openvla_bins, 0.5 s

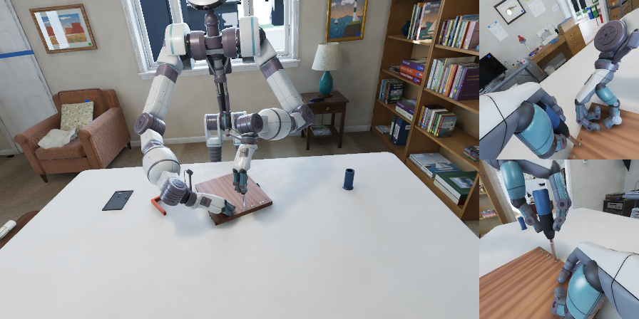R -59 212 1148, 41 37 83, 84 20 -50, 0, tips 25 44 134, 27 73 136, 8 54 93. L 14 107 1075, 8 88 46, 21 -47 86, 21, tips 19 -37 153, 34 -79 155, 9 -77 154. Base. Camera 760, -9 -87 -49

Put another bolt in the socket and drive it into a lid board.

127 122 124 128 128 128 0 128 128 128 128 128 128 128 128 128 127 118 122 128 128 128 12 129 128 128 128 128 128 128 128 128 128 128 128
